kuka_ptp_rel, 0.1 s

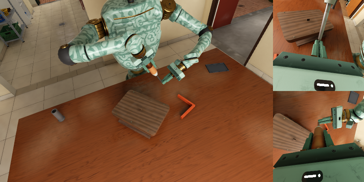R joints 106 38 -87 115 129 -83 101, 420 -47 311, 0 42 -91, 0 91 42, 34. L joints 56 46 -69 111 114 -49 143, 421 33 164, 0 -86 -50, -100 0 0, 2. Torso joints 316. Base. Camera 988 -295 840, -64 17 -75, 37 92 -11

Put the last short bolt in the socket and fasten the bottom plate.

R: GRIP(24.4)
L: PTP_REL {A1 0.37, A2 -0.13, A3 -0.06, A4 0.12, A5 -0.12, A6 -0.06, A7 0.54}
L: GRIP(4.2)
